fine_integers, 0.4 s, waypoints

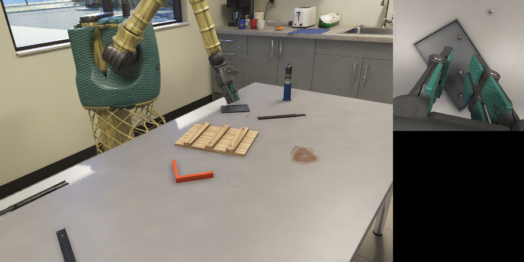R 647 -134 815, 40 -31 -86, -60 -80 1, 27. Base. Camera 831 -1717 1374, -22 88 -42, 98 21 -6
64705,-13388,81508,27264,-9125,7331,2705,0,0,0

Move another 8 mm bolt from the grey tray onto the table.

64708,-13409,81471,27296,-9140,7335,1905,-2,1,-2
